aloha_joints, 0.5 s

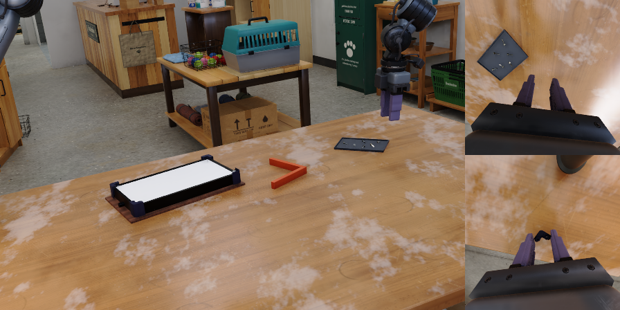R joints 7 74 -73 47 -25 24 -146, 135 -747 37, 0 2 -100, 64 -76 -2, 34. L joints -34 63 -5 122 -63 -37 22, 192 367 133, -2 -6 -100, 99 12 -3, 33. Torso joints 580. Base. Camera 1551 -229 583, -93 10 -35, 14 98 -10
[-0.602, 1.104, -0.089, 2.124, -1.108, -0.638, 0.380, 0.35, 0.115, 1.291, -1.276, 0.826, -0.444, 0.426, -2.543, 0.36, 0.580, 0.000, 0.000, 0.000]

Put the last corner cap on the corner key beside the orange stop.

[-0.595, 1.023, -0.111, 2.170, -1.119, -0.470, 0.442, 0.32, 0.060, 1.456, -1.213, 1.183, -0.516, 0.519, -2.317, 0.33, 0.580, 0.000, 0.000, 0.000]
